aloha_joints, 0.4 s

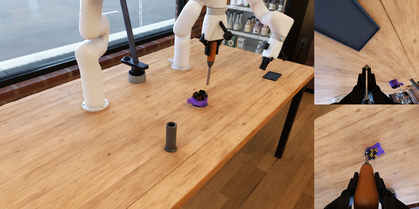R joints 30 12 18 95 -4 73 69, 435 56 276, 1 0 -100, -35 -94 0, 35. L joints -31 28 -1 104 20 68 2, 507 526 81, -10 -43 -90, 71 -66 24, 3. Camera 1011 -902 645, -59 62 -51, 73 69 0
[-0.539, 0.487, -0.014, 1.821, 0.347, 1.191, 0.028, 0.03, 0.517, 0.213, 0.321, 1.654, -0.074, 1.281, 1.209, 0.39]

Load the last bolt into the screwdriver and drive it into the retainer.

[-0.589, 0.369, 0.109, 2.011, 0.446, 1.166, -0.449, 0.01, 0.517, 0.211, 0.321, 1.653, -0.074, 1.283, 1.208, 0.00]
